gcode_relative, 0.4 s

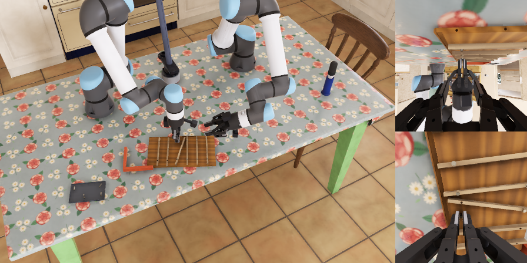R 453 -153 799, 1 0 -100, 86 -51 1, 6. L 512 -17 853, -39 -84 -37, 90 -43 1, 48. Camera 1603 -565 2151, -62 28 -73, 42 91 -1

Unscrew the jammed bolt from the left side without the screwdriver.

T1 G91 G1 X-0.2 Y0.3 Z0.0 A-0.2 B-0.2 C43.3 S0.0
